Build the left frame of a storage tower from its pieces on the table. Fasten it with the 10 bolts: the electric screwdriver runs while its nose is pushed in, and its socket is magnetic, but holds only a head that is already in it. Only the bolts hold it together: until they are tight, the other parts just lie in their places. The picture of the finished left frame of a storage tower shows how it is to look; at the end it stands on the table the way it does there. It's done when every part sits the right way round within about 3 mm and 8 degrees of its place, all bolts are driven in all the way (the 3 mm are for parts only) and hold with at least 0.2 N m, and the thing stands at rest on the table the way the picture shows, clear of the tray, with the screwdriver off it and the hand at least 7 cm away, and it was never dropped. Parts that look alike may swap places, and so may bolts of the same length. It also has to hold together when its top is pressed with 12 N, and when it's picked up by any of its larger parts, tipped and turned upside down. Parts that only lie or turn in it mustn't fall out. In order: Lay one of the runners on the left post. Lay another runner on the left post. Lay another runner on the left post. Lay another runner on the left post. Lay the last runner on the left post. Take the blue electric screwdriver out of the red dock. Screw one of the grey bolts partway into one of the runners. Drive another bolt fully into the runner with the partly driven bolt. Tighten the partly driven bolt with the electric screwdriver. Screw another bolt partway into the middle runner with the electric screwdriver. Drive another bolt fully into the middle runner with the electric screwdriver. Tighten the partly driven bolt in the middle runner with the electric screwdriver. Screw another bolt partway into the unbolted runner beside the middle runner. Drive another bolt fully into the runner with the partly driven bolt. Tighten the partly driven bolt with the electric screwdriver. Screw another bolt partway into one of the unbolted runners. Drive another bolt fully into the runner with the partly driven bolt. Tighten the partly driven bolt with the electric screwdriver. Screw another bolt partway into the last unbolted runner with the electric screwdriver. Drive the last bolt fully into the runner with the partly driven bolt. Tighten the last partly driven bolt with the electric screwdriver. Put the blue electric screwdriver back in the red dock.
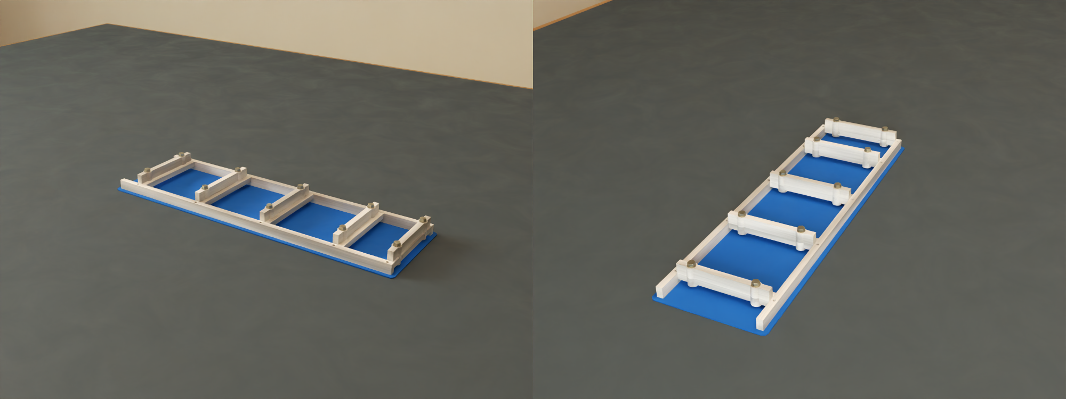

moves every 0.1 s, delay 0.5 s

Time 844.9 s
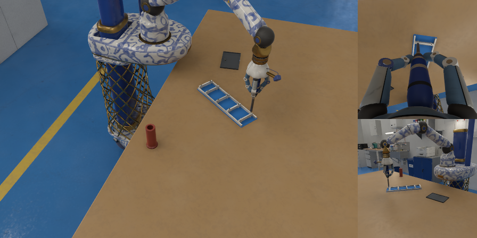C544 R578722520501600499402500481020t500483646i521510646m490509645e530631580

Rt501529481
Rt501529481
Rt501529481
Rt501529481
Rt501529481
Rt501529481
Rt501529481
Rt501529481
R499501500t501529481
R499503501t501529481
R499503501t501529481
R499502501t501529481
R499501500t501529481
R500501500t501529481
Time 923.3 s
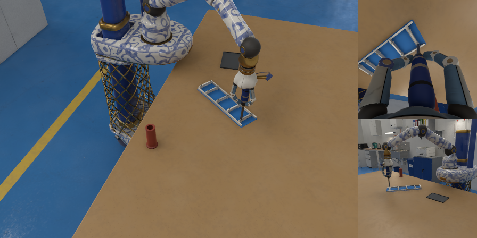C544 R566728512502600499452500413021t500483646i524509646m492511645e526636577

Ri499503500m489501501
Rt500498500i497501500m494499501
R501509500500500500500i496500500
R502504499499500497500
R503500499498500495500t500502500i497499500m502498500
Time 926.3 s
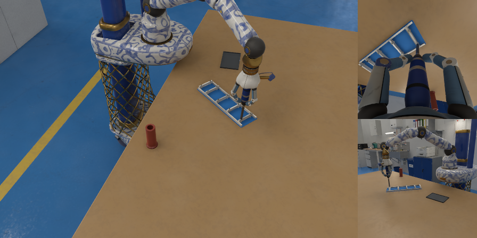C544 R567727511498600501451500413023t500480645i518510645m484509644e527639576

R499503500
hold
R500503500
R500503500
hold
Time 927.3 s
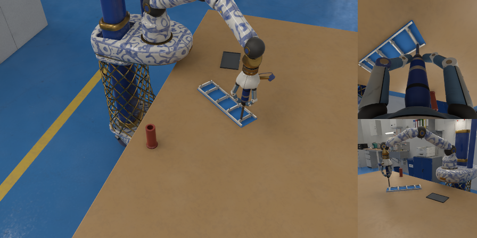C544 R567727511498600502451501413023t500480645i518510645m484509644e527639575

hold
Ri485499493
hold
Ri485499494m509487493
hold
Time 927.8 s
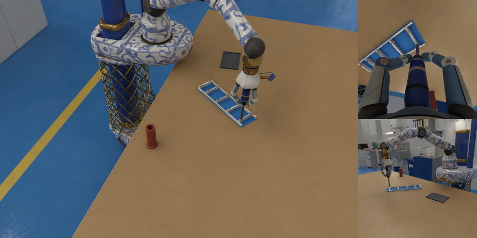C544 R567727511499600501452500412023t500480645i519507645m486513644e527639576

Rt500508496i486500494m508486493
hold
Rt500508497m508486494
Rm509486493
Rt500509496i486499494m510486493
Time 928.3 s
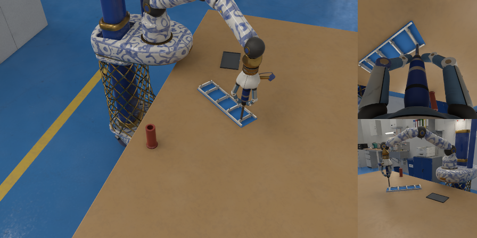C544 R567727511499600501452500413023t500480645i518508644m485512645e527638576

Rt500508496i489497495m509489494
Rt500503499i495500498m503495498
Rt500499500i501500500m499500500
Rt500499500i501501500m499500500
Rt500498500i501501500m498500500
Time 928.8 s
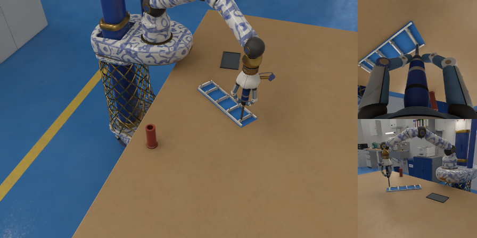C544 R567727511499600501452500413023t500480645i517509645m484511645e527638576

R500501500501500501500t500498500i501501500m498501500
Rt500498500m498501500
Rt500499500i500501499
R499502500
R498502501502500502500
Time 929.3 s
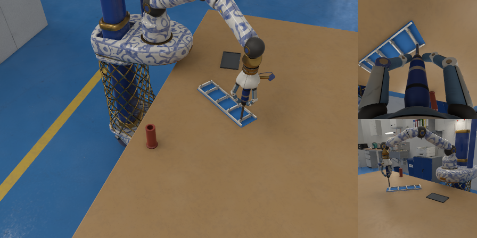C544 R567727511499600501452500413026t500478645i519509645m483512645e527638576

R497502502503500504500
R498501501502500504500
R499501501501500502500
hold
Rt500499502i502503502m498500502
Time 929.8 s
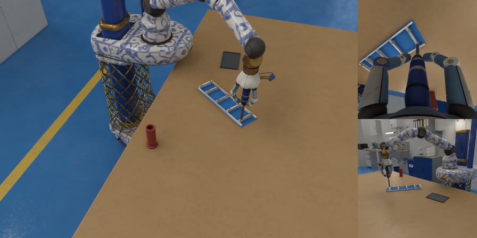C544 R567727511498600502452501413030t500476645i521510645m481513645e527639575

Rt500502502m501498502
Rt500503501
Rt500506500m504497500
R500502500t500506500m505497500
Rt500506500m505497500
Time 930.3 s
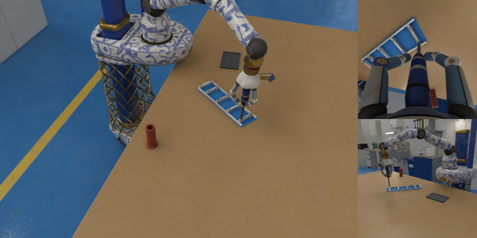C544 R566727512494600504452501413032t500476645i523511645m481513645e527641575

Rt500500499m505497500
Rm505497500
Rm505497500
Rt500511496i488494496m511494494
Rt500523489i474485486m524486482
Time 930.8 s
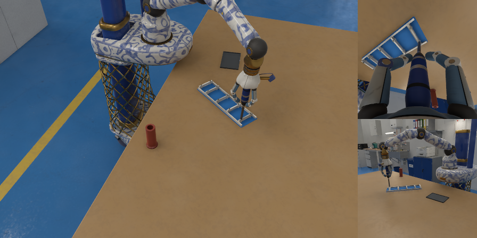C544 R566727512494600505451501413029t500480647i525514647m483510647e527641574

Rt500531481i464479474m534481468
Rt500530481i465479474m534480468
hold
hold
Ri466478475m534481469
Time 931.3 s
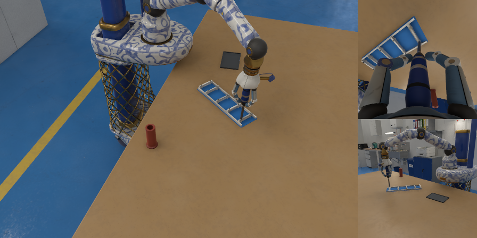C544 R566727512494600505451501413023t500481646i523513646m488507648e527641574

hold
hold
hold
Ri467477474
hold
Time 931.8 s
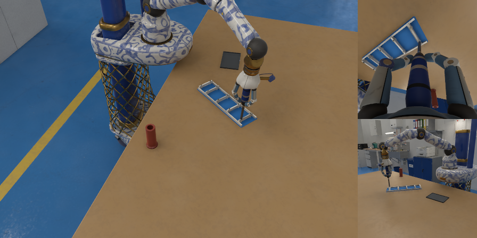C544 R566727512494600505451502413019t500483646i521513646m489506646e528641574

hold
R501502501498500501500
R505502505495500504500
R509502510491500507500
R512503514487500510500m533481469
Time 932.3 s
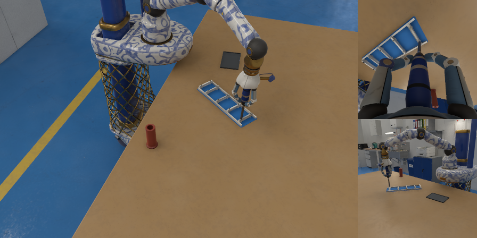C544 R566727512494600505451502413019t500483646i521513646m489506646e528641574

R514504516485500512500
R515504517484500513500
R515505517484500513500i467477474
R514506517484500513500
R512505514486500511500i467476474
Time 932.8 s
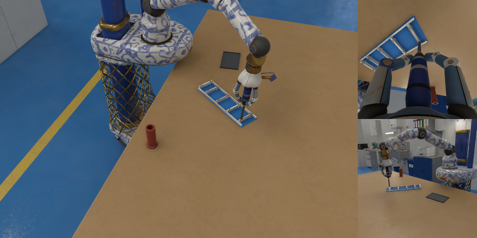C544 R567727513490600501451496413019t500483646i521513646m490506646e531641578

R507502508492499507500
hold
R500499500
hold
hold
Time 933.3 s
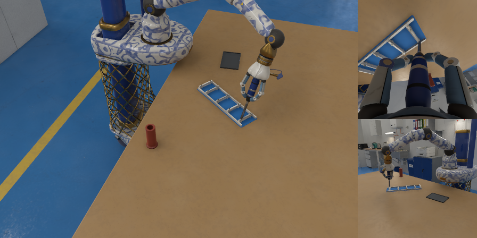C544 R574729521466590474457460419019t500483646i521513646m490506646e544644594

hold
hold
hold
hold
hold
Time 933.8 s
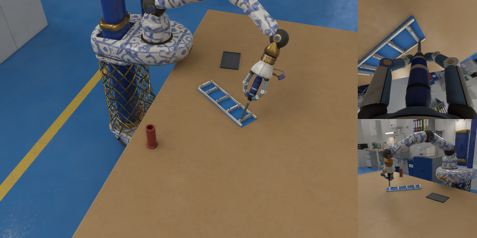C544 R575730523461586468460452422019t500483646i522512646m490506646e547647598

hold
Ri467476474
hold
hold
Rt500529482
hold
R500496500
R500492500
R500491500e500491500
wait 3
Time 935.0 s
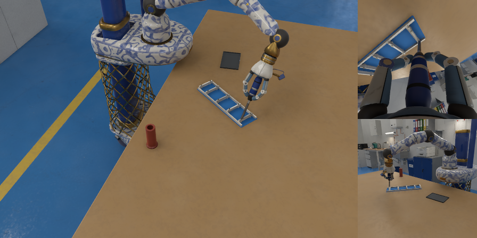C544 R575730523461586468460452422019t500483646i522512646m490506646e547647598

hold
hold
hold
Rm532480469
hold
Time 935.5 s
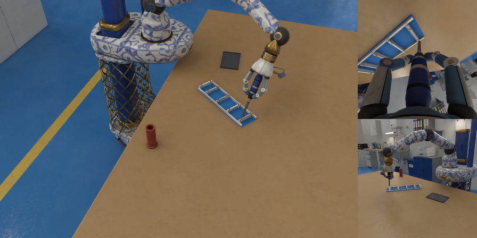C544 R575727523461586468460452422019t500483646i522512646m490506646e547645598

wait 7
Ri467476473
hold
hold
Rm531481470
R501497501501501499500
R502495502502501497500
R503492501504502494500
R503490499508504491500
R501489495512506487500
R499489493516507483500
R497491492516507483500
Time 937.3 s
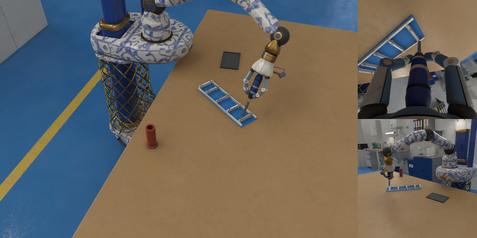C544 R576727523461587469459453422019t500483646i522512646m490506646e547645598

R497495492516507484500
R498500493513506488500
R498502494509504492500
R499503498505502495500
R500502499
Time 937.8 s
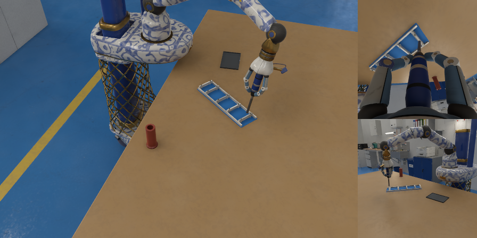C544 R577722522480597488444479420019t500483646i522512646m490506646e540639590

R500501500
Rt501529482
Rt501529482
Rt501529482
Rt501529482
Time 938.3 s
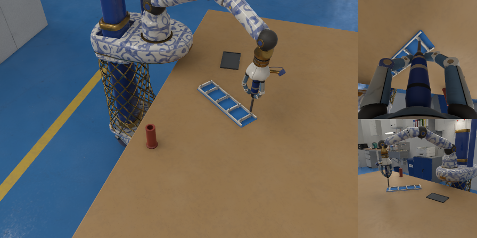C544 R576723520495600505437500422019t500483646i522512646m490506646e532639579

Rt501529482
Rt501529482
Rt501529482m530480471
Rt501529482
Rt501529482
Rt501529482
Rt501529482
Rt501529482
Rt501529482
R499503500t501529482
R499506500t501529482e501507501
R500505500t501529482i466475473
Rt501529482
R500500500t501529482
Rt501529482
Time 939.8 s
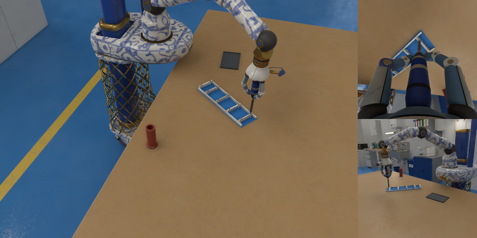C544 R577723520496600505437501422019t500483646i522512646m490505646e532639579

Rt501529482
Rt501529482
hold
hold
Rm530481472
